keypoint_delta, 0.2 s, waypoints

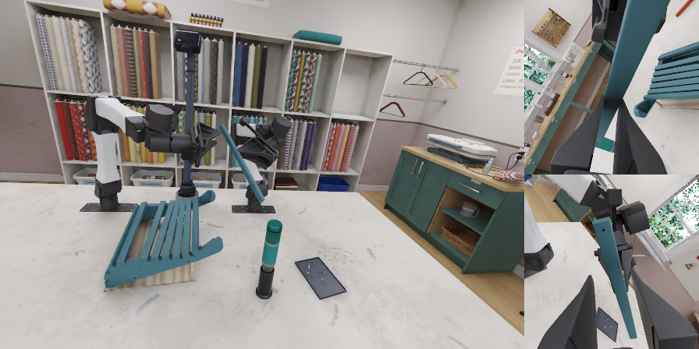R -131 186 744, 88 12 47, 33 -85 -41, 44. L -51 222 726, -53 18 -83, -32 86 40, 18. Camera 556, 4 37 93, 99 -11 0

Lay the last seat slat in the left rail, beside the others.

R513501507499500501500500502 L500500500503491496497508504
